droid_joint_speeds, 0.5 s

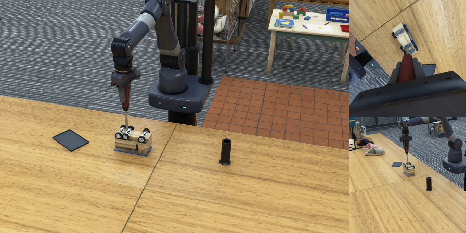R joints 7 33 65 0 82 -84, 559 -60 248, -1 -1 -100, 98 -22 -1, 29. Torso joints 430. Base. Camera 2003 548 1120, -82 -23 -53, -27 96 1

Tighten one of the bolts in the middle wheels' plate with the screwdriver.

[0.01, -0.02, 0.06, 0.00, -0.04, -0.01, 1.00, 0.000, 0.000, 0.000, 0.000]
